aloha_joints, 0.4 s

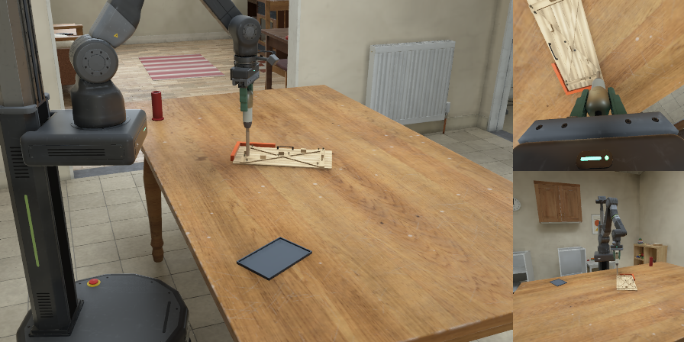R joints -21 38 102 0 40 41, 478 92 954, 1 0 -100, -35 -94 -1, 35. Torso joints 537. Base. Camera 452 -1508 1420, 3 92 -39, 100 -3 0
[-0.368, 0.668, 1.773, -0.002, 0.698, 0.724, 0.31, 0.537, 0.000, 0.000, 0.000]

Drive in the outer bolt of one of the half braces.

[-0.383, 0.676, 1.793, -0.012, 0.665, 0.747, 0.01, 0.537, 0.000, 0.000, 0.000]
